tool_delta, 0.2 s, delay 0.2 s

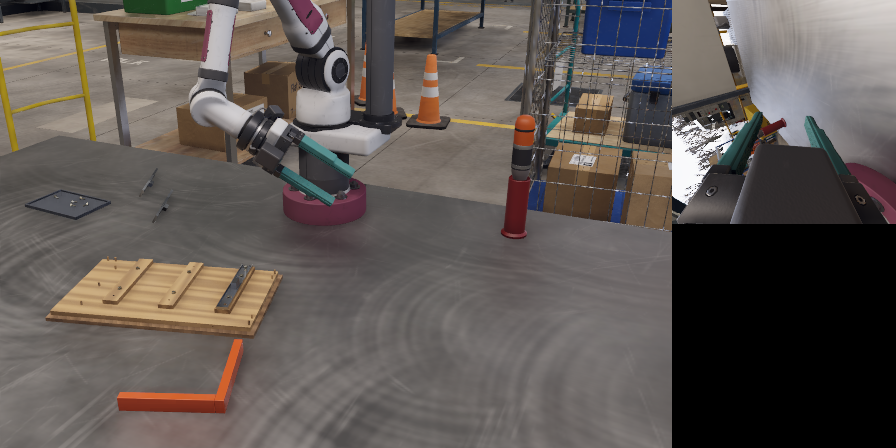R -2 409 1062, 84 53 -13, -45 81 36, 62. Camera 1318, 0 41 91, 100 1 0

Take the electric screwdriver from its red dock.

R445452549485481422500
